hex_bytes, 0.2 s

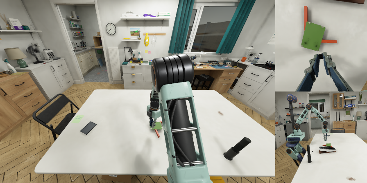R 116 627 475, 0 100 -1, 53 -1 -85, 15. Base. Head 1 33. Camera 725, 0 54 84, 100 0 0

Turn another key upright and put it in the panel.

A198607FF80F80B8D7EF2800800800800800
